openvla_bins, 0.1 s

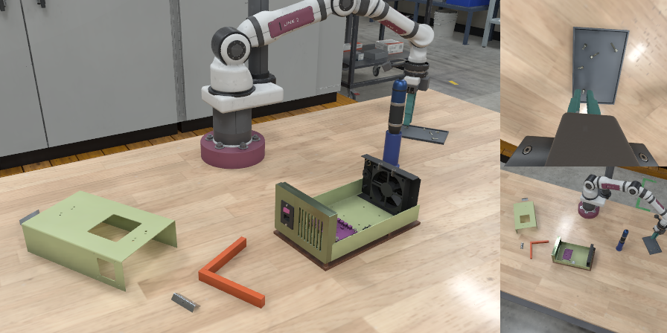R 467 -138 1537, -1 90 44, -49 38 -79, 11. Camera 583, 0 -90 -44

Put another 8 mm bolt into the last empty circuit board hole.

128 129 128 128 128 128 36
